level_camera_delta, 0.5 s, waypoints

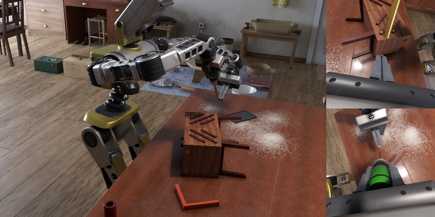R 227 548 1554, 28 84 47, 85 1 -53, 37. L 292 692 1663, -38 65 -65, -86 0 50, 2. Base. Camera 885, 1 41 91, 100 -2 0

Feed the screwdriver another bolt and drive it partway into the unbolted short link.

R510511519504497496463 L500500500501499500498 B500500500
